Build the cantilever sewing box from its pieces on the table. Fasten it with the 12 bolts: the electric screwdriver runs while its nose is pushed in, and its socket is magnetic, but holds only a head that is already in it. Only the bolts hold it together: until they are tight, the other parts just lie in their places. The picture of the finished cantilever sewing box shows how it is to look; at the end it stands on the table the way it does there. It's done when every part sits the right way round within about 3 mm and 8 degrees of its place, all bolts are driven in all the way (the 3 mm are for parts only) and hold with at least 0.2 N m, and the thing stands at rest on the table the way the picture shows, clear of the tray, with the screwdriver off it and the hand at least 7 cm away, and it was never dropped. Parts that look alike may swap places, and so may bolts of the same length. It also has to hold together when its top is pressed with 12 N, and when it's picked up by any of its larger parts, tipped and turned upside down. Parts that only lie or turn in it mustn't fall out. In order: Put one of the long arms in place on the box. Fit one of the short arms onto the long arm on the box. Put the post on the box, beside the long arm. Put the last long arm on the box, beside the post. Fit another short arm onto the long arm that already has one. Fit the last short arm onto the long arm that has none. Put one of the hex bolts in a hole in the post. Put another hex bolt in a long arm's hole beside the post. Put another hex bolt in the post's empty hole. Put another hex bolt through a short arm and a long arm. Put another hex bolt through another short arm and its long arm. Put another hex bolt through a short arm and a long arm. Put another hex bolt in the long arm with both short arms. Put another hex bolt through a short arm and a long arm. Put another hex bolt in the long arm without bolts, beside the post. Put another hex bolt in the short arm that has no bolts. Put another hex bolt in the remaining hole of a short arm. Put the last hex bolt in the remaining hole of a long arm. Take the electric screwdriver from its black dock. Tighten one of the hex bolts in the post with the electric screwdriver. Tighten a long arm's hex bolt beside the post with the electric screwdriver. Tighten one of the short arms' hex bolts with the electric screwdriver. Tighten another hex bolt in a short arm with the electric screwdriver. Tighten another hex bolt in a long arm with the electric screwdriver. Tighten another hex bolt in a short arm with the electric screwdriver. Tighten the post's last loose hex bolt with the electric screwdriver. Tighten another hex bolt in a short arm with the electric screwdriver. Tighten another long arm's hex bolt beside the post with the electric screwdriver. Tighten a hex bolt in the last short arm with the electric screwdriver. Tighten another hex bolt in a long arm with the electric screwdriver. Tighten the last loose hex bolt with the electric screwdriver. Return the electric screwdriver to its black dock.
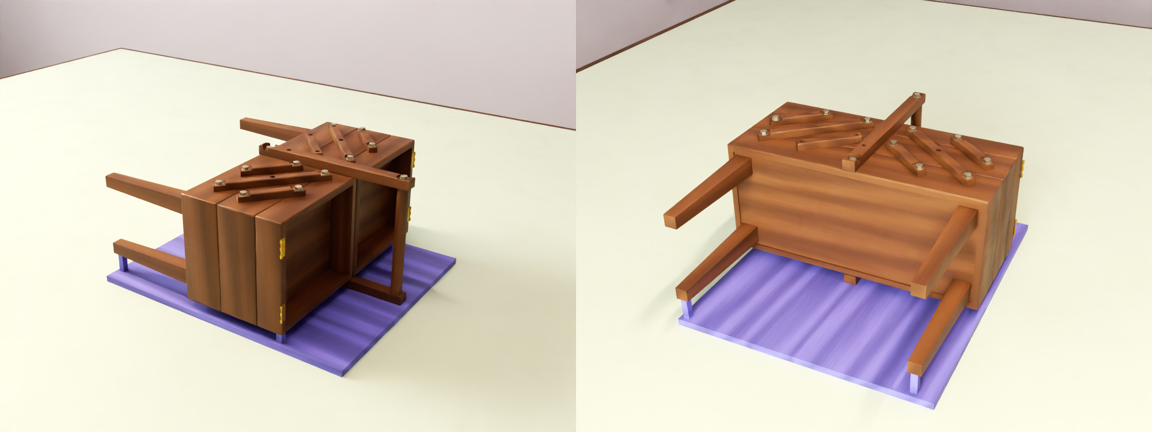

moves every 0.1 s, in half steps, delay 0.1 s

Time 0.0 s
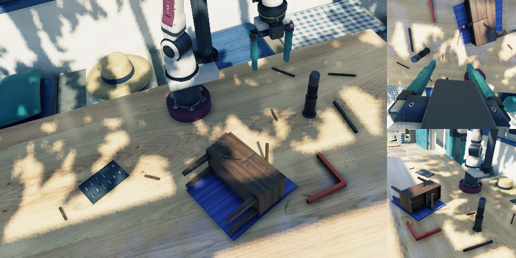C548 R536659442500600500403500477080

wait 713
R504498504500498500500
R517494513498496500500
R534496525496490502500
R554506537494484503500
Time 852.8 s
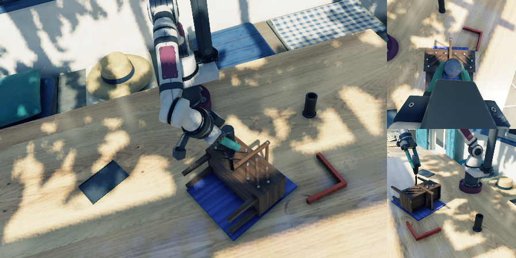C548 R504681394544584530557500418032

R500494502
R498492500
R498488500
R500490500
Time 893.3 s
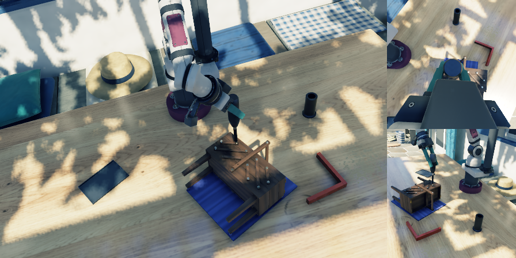C548 R508678418541585534564501423032

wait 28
R502500500
R502504500
R502506500
R500506500
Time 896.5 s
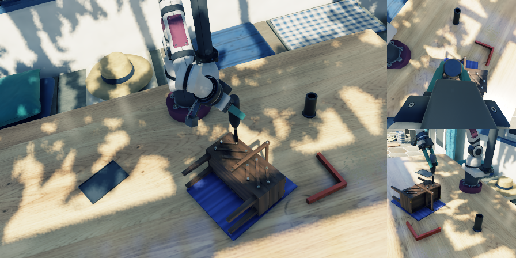C548 R509678418541585534564501423032

hold
hold
hold
hold
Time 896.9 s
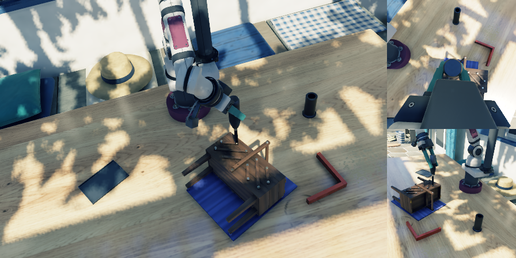C548 R509679418541585534564501423032

R500504500
R500512500
R500512500
hold
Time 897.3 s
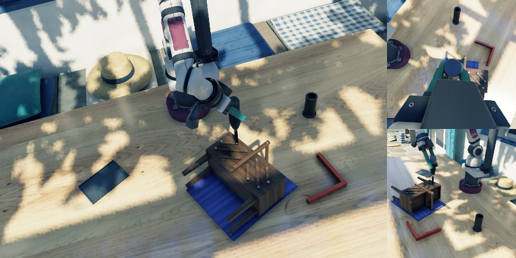C548 R509680418541585534564501423032

hold
hold
hold
hold
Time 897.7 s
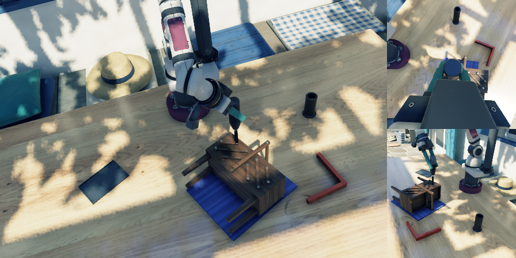C548 R509680418541585534564501423032

hold
hold
hold
hold
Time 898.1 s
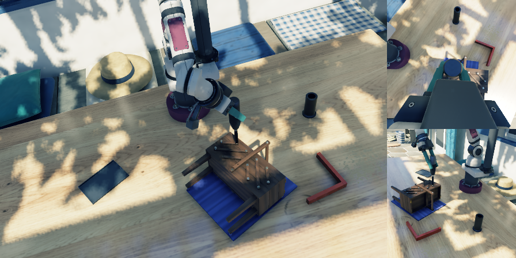C548 R509680418541585534564501423032

hold
hold
hold
hold
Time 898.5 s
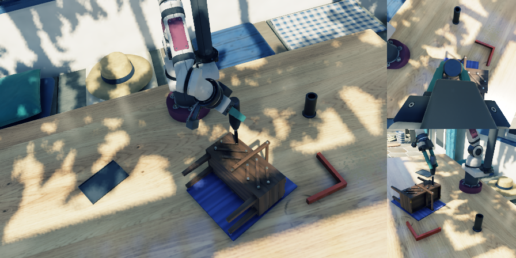C548 R509680418541585534564501423032

hold
hold
hold
hold
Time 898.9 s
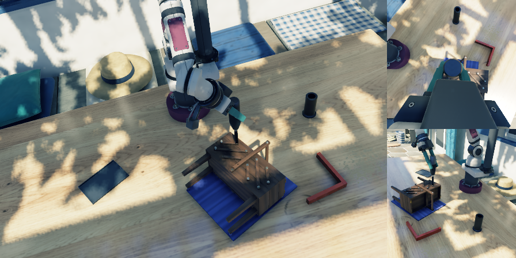C548 R509680418541585534564501423032

hold
hold
hold
hold
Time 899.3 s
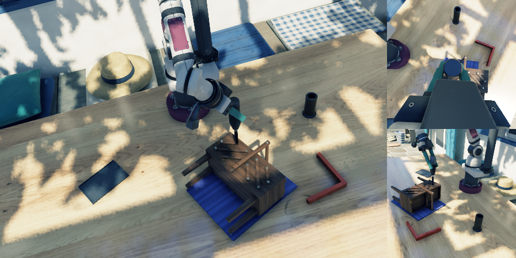C548 R509680418541585534564501423032

hold
hold
hold
hold
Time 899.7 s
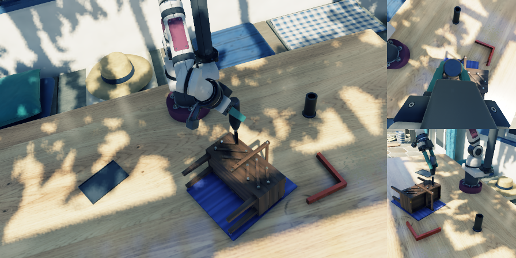C548 R509680418541585534564501423032

hold
hold
hold
R500506500
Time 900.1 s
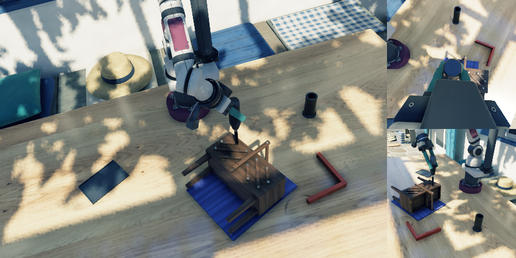C548 R509680418541585534564501423032

hold
hold
hold
R498506500
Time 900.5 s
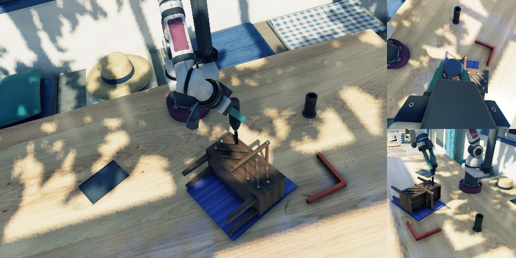C548 R509681418541585534564501423032

hold
hold
hold
hold
